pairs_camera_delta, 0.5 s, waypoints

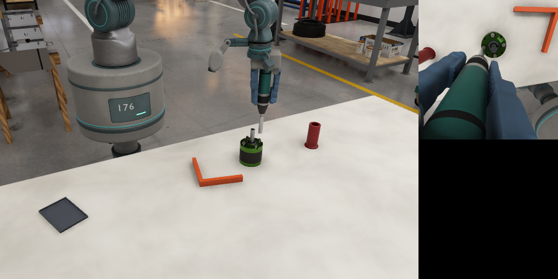R 145 -120 1055, 2 87 50, -100 -1 5, 35. Base. Camera 635, 1 -87 -50

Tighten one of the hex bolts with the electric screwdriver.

position x=-1 y=+11 z=+4 rotation rx=+0.0 ry=+0.1 rz=-0.1 grip=-10
